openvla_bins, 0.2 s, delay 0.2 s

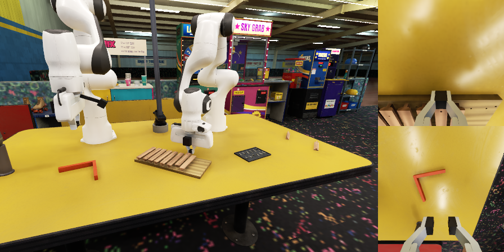R -381 -6 624, -1 95 30, 30 29 -91, 22. L 9 116 869, -1 95 30, 91 13 -40, 0. Camera 401, 1 -95 -30

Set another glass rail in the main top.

128 128 128 128 128 128 70 125 130 122 128 128 128 0
